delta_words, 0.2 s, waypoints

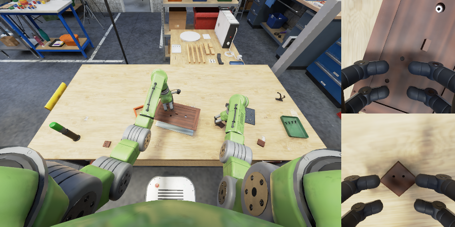R 369 761 404, 0 100 -1, 100 0 -10, 40, tips 18 -28 131, 18 28 130, -18 28 130, -18 -28 130. L -3 643 477, 22 98 2, 4 1 -100, 22, tips 18 19 131, 18 -19 131, -18 -19 131, -18 19 131. Base. Camera 789, 0 84 54, 100 0 0

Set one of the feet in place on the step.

R down 5 tipaway 0 close 2t500501500i500499500m500499500r500501500 L right 0 close 1t500500500i500500500m500500500r500500500 B500500500
